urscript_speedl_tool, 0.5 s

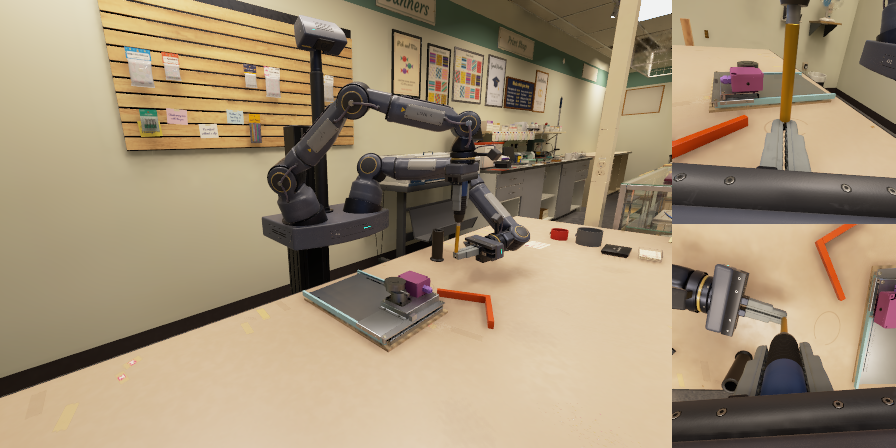R 355 169 864, 0 100 0, -73 0 -69, 32. L 363 324 870, -94 12 -33, -33 0 94, 2. Base. Camera 1163, -1 24 97, 100 4 0

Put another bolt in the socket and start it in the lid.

speedl(in_tool([0.000, 0.000, -0.004, 0.00, 0.00, 0.00]), a=5) # right
rq_move(204) # right
speedl(in_tool([-0.001, 0.000, 0.000, 0.00, 0.00, 0.00]), a=5) # left
rq_move(225) # left
set_base([0.000, 0.000, 0.000])
